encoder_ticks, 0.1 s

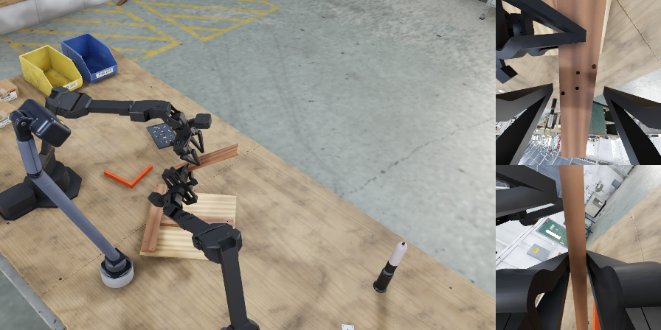R joints 74 23 100 -123 50 10, 348 51 214, 83 56 -1, 31 -48 -82, 15. L joints 54 15 68 1 62 -2, 377 22 268, 31 -47 -82, 83 56 -1, 62. Camera -453 -778 1339, 59 43 -69, 66 -74 10
2888,2312,3185,653,2613,2163,15,2665,2219,2827,2065,2753,2024,62

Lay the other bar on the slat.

2888,2312,3185,652,2613,2163,5,2665,2227,2826,2065,2745,2024,62
